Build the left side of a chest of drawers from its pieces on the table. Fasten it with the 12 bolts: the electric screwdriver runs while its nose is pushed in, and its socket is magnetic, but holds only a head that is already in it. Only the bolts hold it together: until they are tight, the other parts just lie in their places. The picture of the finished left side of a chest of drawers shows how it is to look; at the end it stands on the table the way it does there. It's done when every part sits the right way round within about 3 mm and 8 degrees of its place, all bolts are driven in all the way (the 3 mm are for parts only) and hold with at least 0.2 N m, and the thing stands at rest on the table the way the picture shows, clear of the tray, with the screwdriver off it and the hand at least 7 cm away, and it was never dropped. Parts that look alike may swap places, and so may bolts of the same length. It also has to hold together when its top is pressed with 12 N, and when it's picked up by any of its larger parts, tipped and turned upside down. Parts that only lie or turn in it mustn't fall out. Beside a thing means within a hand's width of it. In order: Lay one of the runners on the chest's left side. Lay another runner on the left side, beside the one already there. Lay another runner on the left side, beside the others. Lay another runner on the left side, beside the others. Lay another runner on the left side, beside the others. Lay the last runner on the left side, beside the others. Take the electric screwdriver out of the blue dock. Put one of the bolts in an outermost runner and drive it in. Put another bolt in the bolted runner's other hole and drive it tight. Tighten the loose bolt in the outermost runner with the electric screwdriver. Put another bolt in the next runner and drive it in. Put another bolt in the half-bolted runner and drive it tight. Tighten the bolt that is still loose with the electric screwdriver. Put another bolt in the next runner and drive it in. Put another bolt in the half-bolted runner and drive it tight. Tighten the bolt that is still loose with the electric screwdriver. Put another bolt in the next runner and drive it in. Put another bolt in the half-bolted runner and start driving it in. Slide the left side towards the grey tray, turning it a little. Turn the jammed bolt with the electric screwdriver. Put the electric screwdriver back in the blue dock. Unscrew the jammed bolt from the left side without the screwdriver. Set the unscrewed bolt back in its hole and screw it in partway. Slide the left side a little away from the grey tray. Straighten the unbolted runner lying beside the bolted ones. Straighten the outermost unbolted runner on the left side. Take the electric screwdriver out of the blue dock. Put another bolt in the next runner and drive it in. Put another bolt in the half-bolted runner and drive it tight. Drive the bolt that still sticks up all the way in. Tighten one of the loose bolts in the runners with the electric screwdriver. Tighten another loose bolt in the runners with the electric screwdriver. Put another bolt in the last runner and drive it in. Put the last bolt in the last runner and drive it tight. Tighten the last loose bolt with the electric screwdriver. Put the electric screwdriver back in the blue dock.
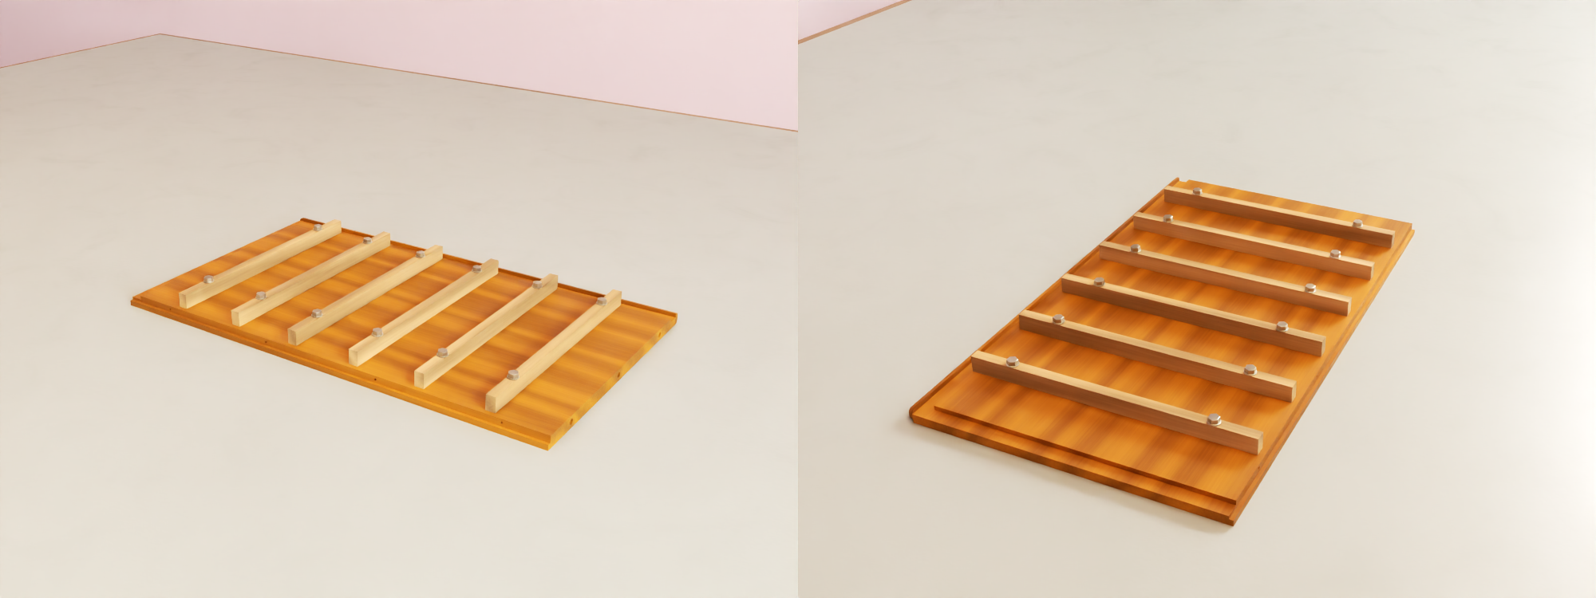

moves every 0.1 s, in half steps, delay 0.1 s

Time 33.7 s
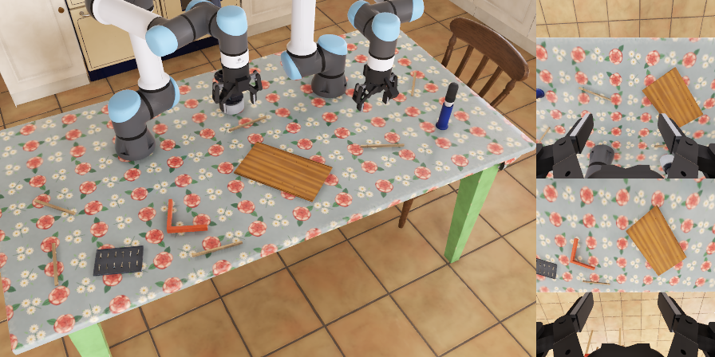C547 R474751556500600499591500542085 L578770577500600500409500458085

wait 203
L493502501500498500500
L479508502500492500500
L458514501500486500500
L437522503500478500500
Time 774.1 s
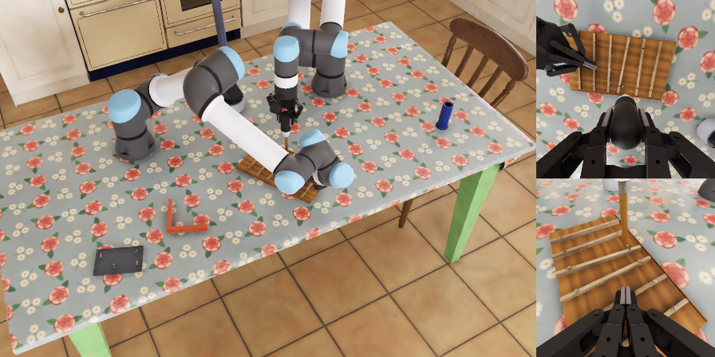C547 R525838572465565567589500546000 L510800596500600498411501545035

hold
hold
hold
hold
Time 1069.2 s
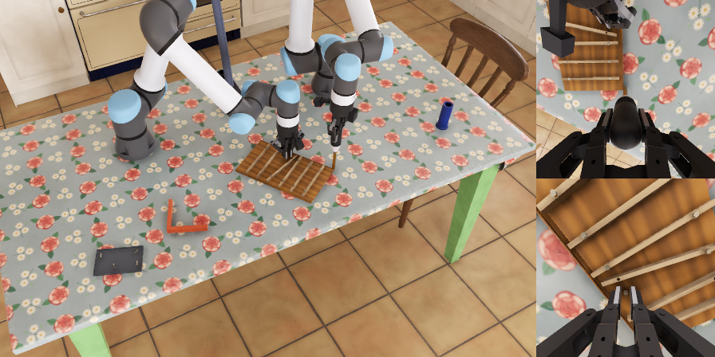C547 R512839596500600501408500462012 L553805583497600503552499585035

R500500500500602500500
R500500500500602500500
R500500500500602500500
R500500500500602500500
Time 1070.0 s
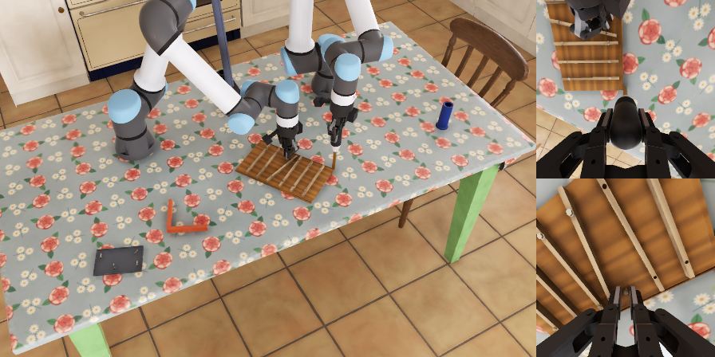C547 R512839596501600500461500592012 L553805583496600503552499585035

R502500501500602500500
R500500500500602500500
R500500500500602500500
R500500500500602500500
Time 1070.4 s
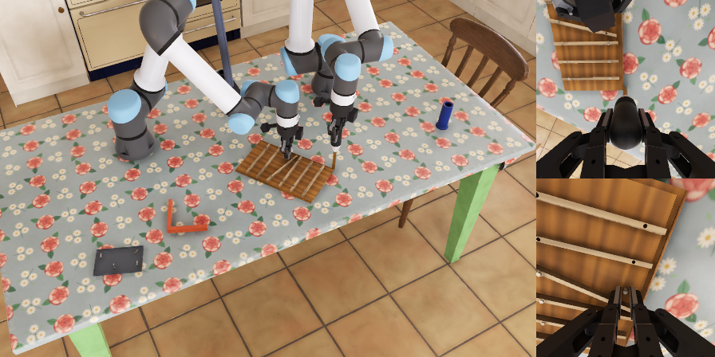C547 R512840596501600499537500593012 L553805583497600503552499585035

R500500500500602500500
R500500500500602500500
R500500500500602500500
R500500500500602500500
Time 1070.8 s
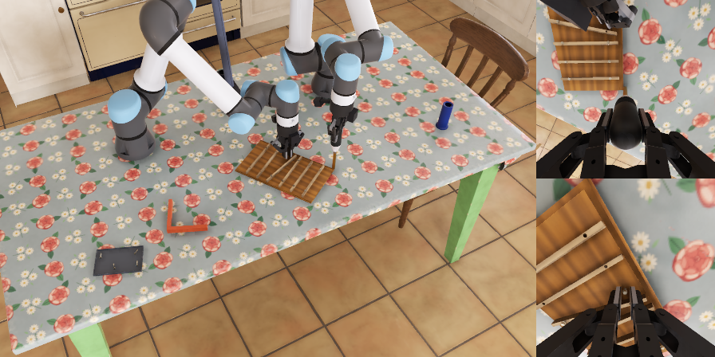C547 R512839596501600499592500540012 L553805583496600503552499585035

R500500500500602500500
R500502500500602500500
R500500500500602500500
R500500500500602500500
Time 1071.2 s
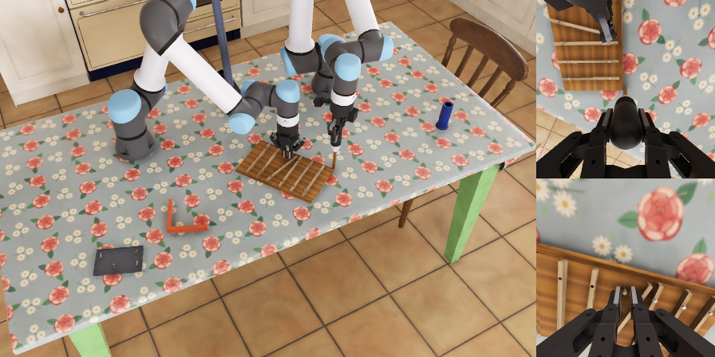C547 R512840596500600499593499464012 L553805583496600503552500585035

R500500500500600500500
R500500500500592500500
R500498500500574500500
R498500499500546500500
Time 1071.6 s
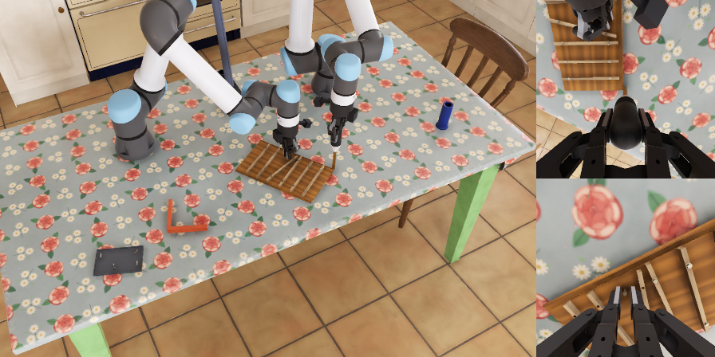C547 R512840596500600499546500411012 L553805583496600503552500585035

hold
R500500500
R500498500500500500488
R500500500
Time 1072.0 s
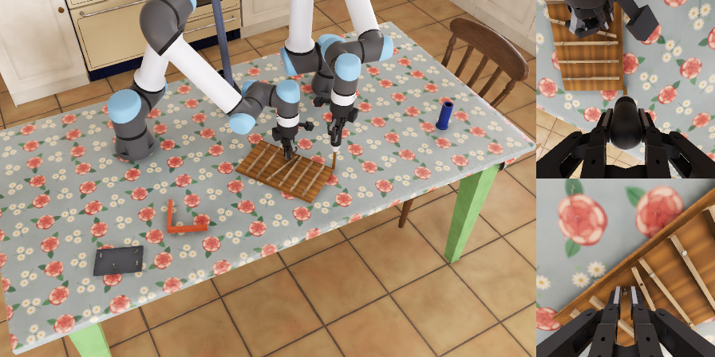C547 R512839596500600500534500406010 L553805583496600503552500585035

hold
R500500500
hold
hold
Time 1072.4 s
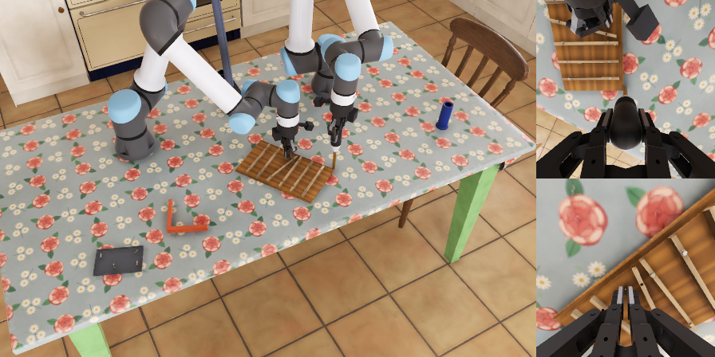C547 R512839596500600500534500406005 L553805583496600503552500585035

R500500500500496500500
R500500500500472500500
R500500500500444500500
R500500500500420500500
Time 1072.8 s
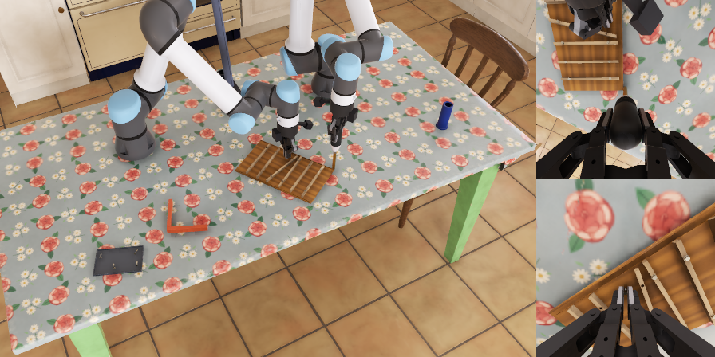C547 R512839596500600500548500412004 L553805583496600503552500585035

R500500500500404500500
R500500500500398500500
R500500500500398500500
R500500500500398500500
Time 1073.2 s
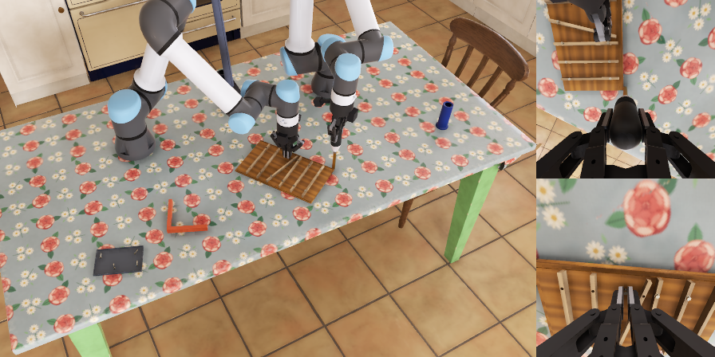C547 R512839596500600499594500465005 L553805583496600503552500585035

R502500501500398500500
R502500501500398500500
R500500500501398498500
R501500498501396498500
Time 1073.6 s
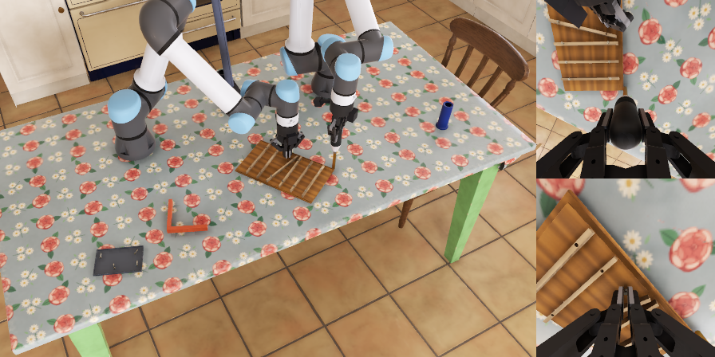C547 R512839596501600499591500541005 L553805583496600503552500585035

R503500499500396500500
R502500501499398502500
R500500500500398500500
R500500500500398500500
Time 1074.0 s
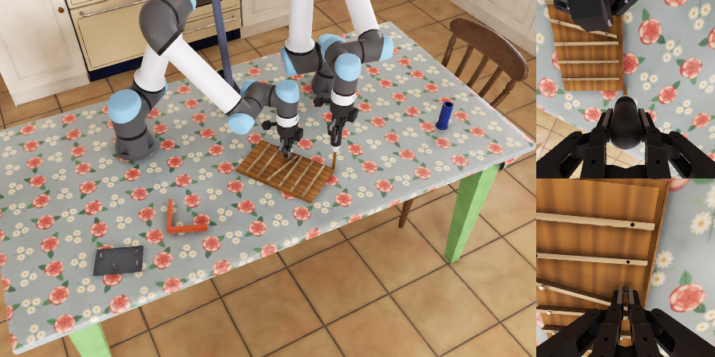C547 R512839596501600499536500593004 L553805583496600503552500585035

R500500500500396500500
R500502500500398500500
R500502500500398500500
R500500500500396500500
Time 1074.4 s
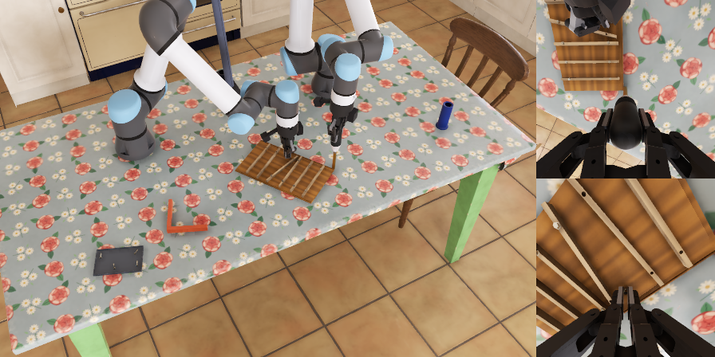C547 R512839596502600500460500592005 L553805583496600503552500585035

R500500500500398500500
R500500500500400500500
R500500500500396500500
R500500500498396499500
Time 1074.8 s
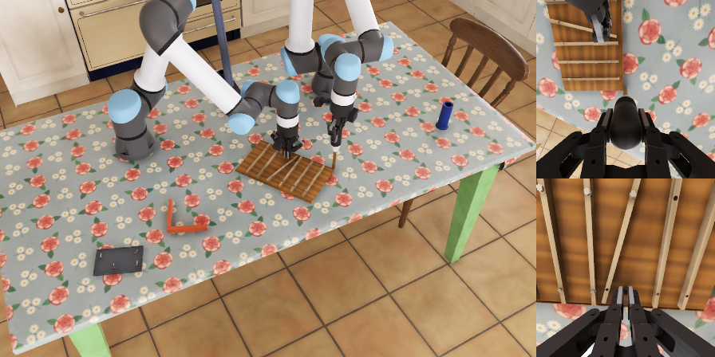C547 R512839596501600501407500537005 L553805583496600503552499585035

R500500500498398499500
R500500500500396500500
R500500500500400500500
R500500500500408500500
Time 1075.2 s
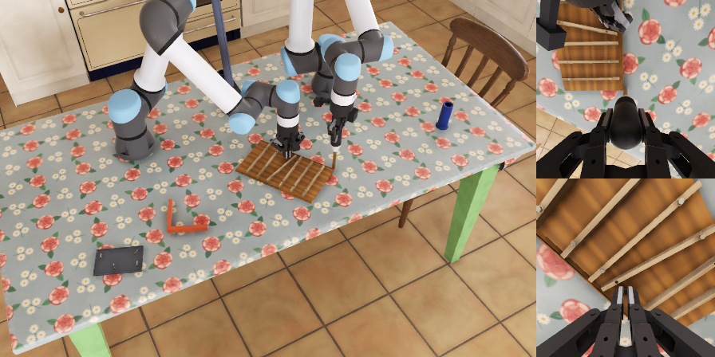C547 R512839596500600501408500460005 L553805583496600503552499585035

R500500500500424500500
R500500500500454500500
R499500502500482500500
hold
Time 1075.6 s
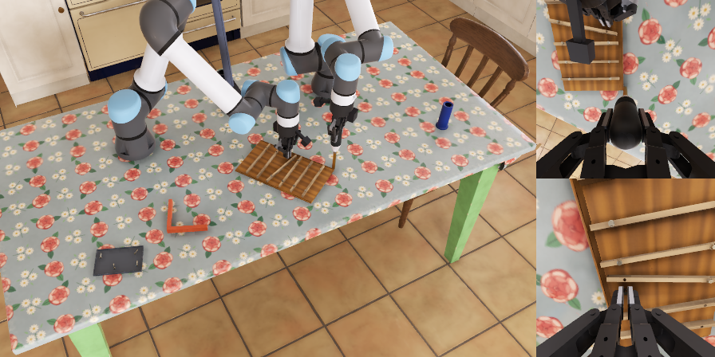C547 R512839596500600500435500424005 L553805583497600503552499585035

hold
hold
hold
R500500500500502500514
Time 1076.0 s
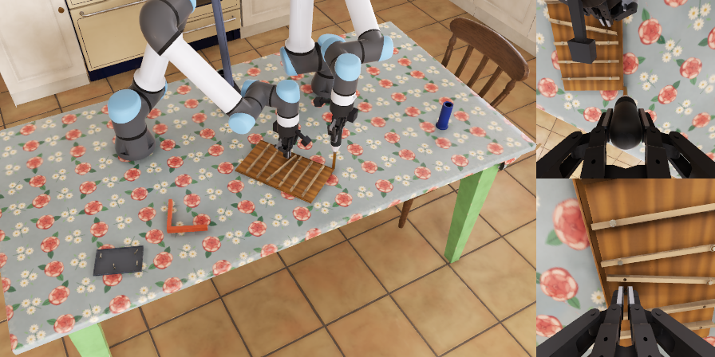C547 R512839596500600500436500423005 L553805583497600503552499585035

R500500500500502500506
hold
hold
R500500500500502500500
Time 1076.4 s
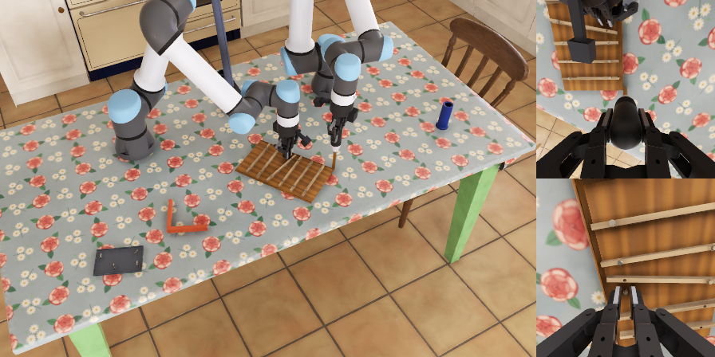C547 R512839596500600500435500424012 L553805583497600503552499585035

R500500500500526500500
R500500500500558500500
R501500498500582500500
R501500498500594500500
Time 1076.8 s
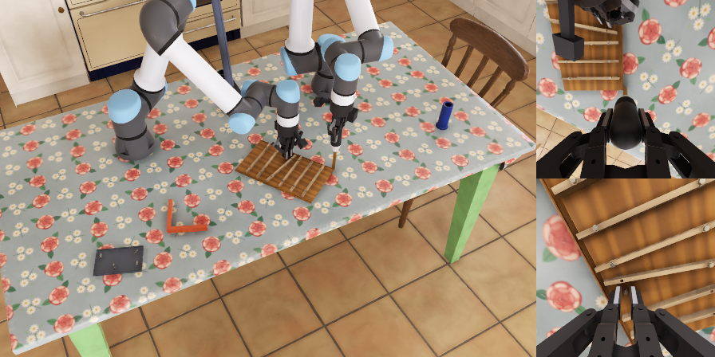C547 R512839596500600500416500446012 L553805583497600503552499585035

R500500500500600500500
R499502502500604500500
R498502499500604500500
R500502500500602500500
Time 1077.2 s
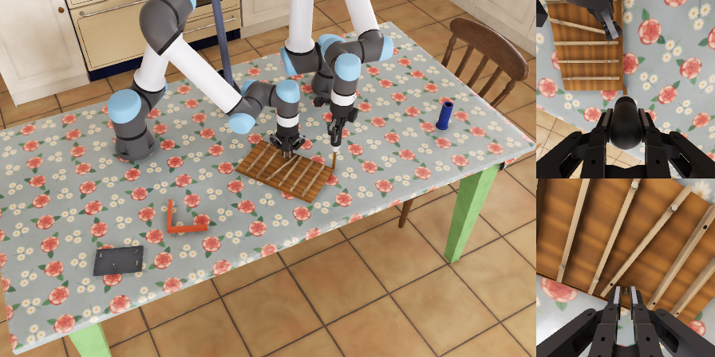C547 R512840596501600500402501519012 L553805583496600503552500585035

R500500500500602500500
R500500500500600500500
R501500498500602500500
R500500500500602500500
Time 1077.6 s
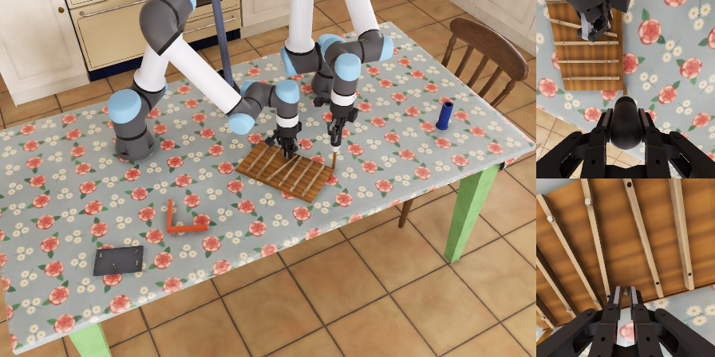C547 R512840596501600500444501583012 L553805583496600503552500585035

R500500500500604500500
R500498500500602500500
R500500500500602500500
R500500500500600500500
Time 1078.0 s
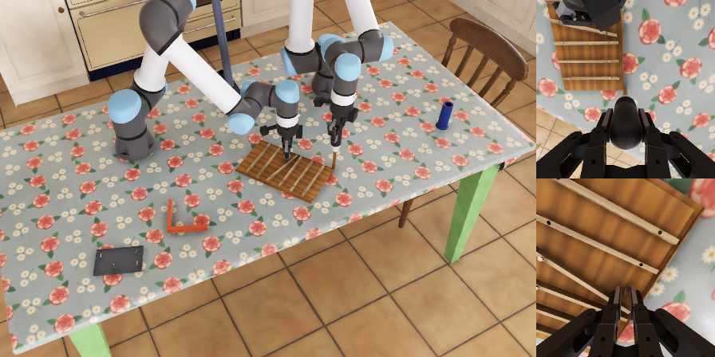C547 R512839596501600500519500598012 L553805583496600503552500585035

R500500500500602500500
R500500500500602500500
R500500500500602500500
R500500500500600500500
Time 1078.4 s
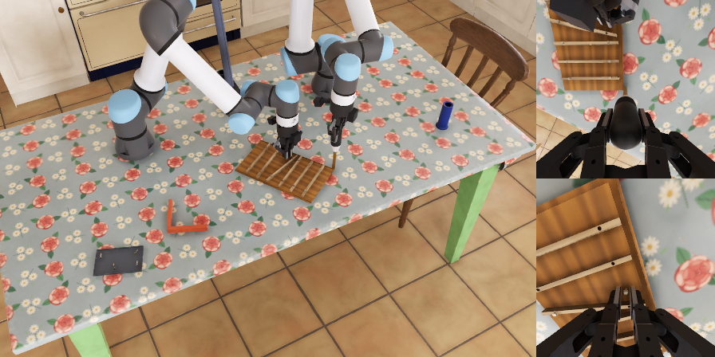C547 R512840596501600499582500557012 L553805583496600503552500585035

R502500501500602500500
R500500500500604500500
R500500500500602500500
R500500500500602500500
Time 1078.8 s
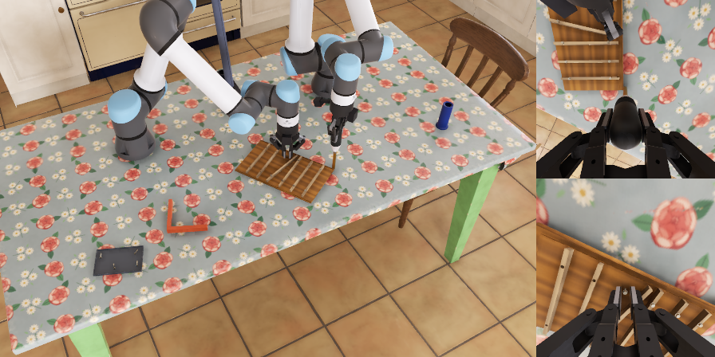C547 R512840596500600499598500482012 L553805583497600503552500585035

R500500500500602500500
R498500499500602500500
R500500500500590500500
R500500500500574500500
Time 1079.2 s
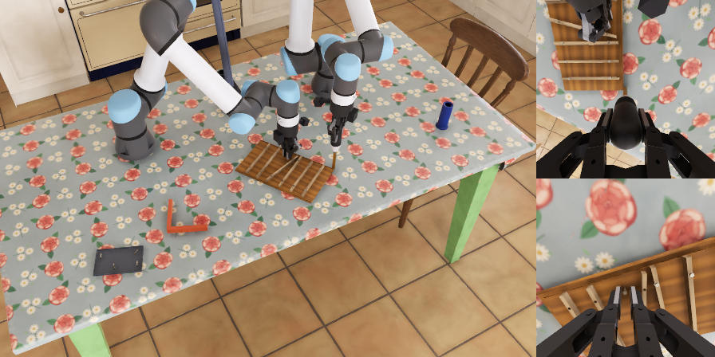C547 R512839596500600500559500419012 L553805583496600503552500585035

R500500500500544500500
R500500500498516499500
hold
R500500500500500500488
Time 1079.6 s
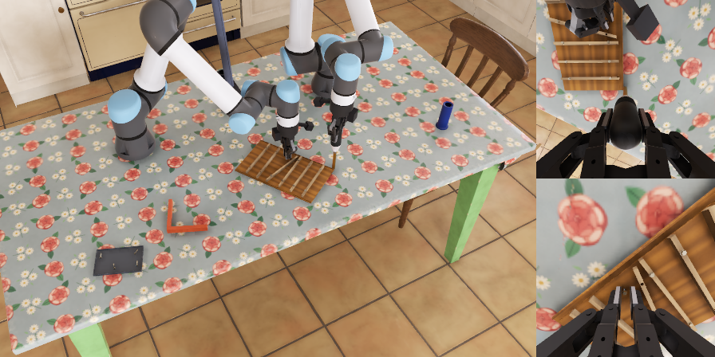C547 R512840596500600499534499406012 L553805583496600503552500585035

hold
hold
hold
R500500500
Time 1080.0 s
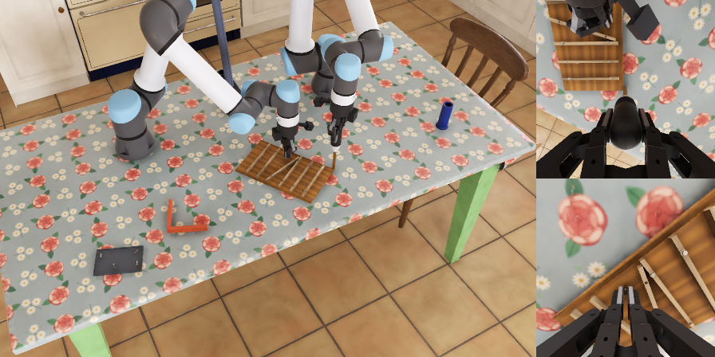C547 R512840596500600499534499406005 L553805583496600503552500585035

hold
R500500500500496500500
R500500500500470500500
R500500500500440500500
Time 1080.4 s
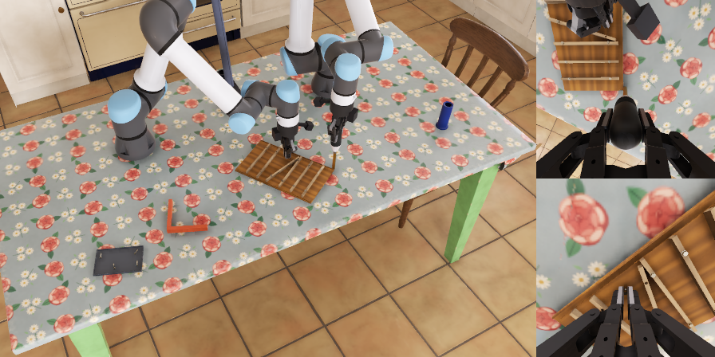C547 R512840596500600499538500407005 L553805583496600503552500585035

R500500500500418500500
R500500500500404500500
R500500500500396500500
R500500500500392500500
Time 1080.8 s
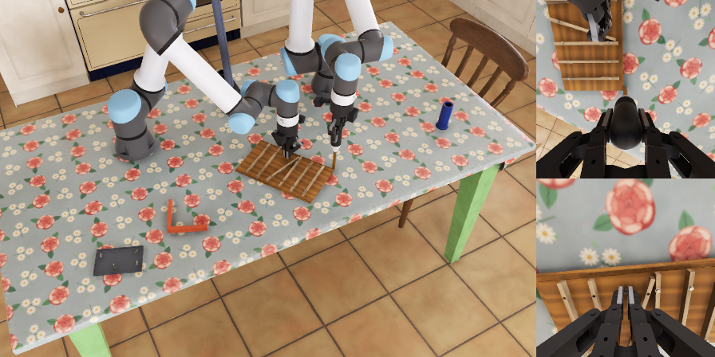C547 R512839596500600499586499449005 L553805583496600503552500585035

R500500500500392500500
R500500500500394500500
R500500500500394500500
R500500500500396500500
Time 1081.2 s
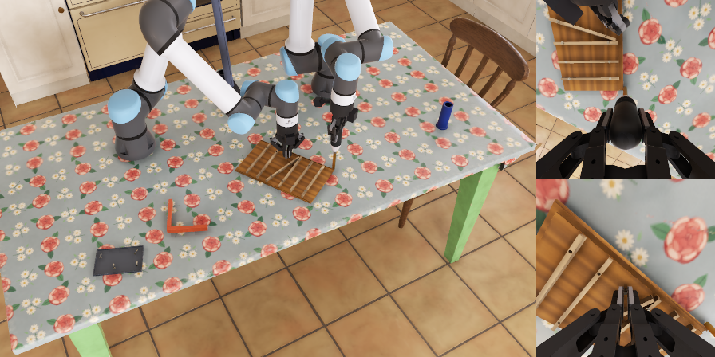C547 R512839596501600499596499527004 L553805583496600503552500585035

R500500500500394500500
R500500500500392500500
R500500500500394500500
R502500501500394500500
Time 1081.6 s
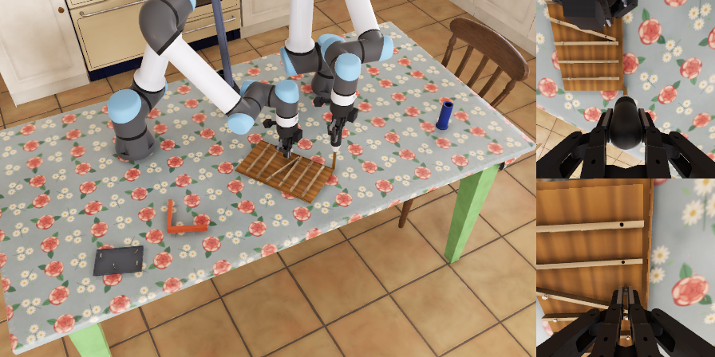C547 R512839596502600500547500588005 L553805583496600503552500585035

R502500501500394500500
R502500501500394500500
R500500500500394500500
R500500500500394500500
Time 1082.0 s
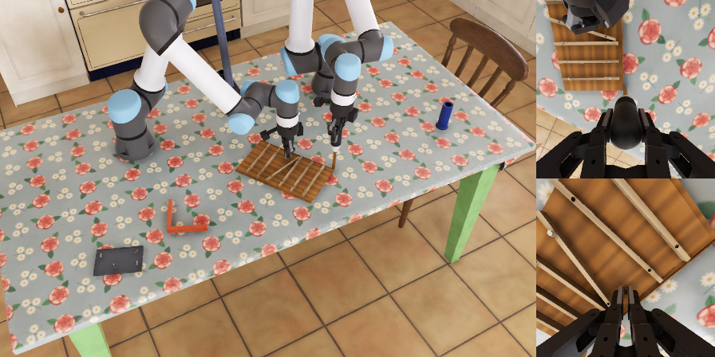C547 R512839596501600500469500595005 L553805583496600503552500585035

R500500500500394500500
R500500500500396500500
R500500500498406499500
R500500500498420499500
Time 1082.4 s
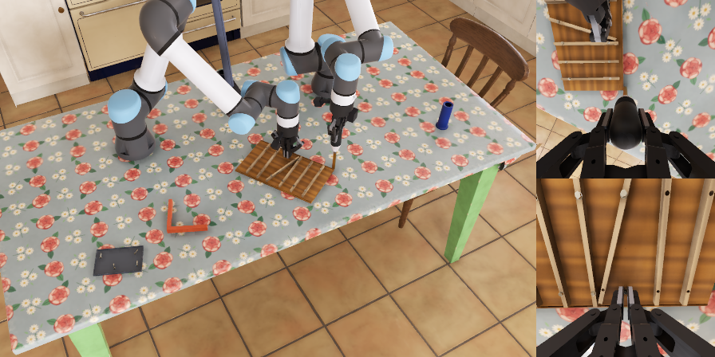C547 R512839596501600501411500545005 L553805583496600503552500585035

R500500500500452500500
R500500500500484500500
hold
hold
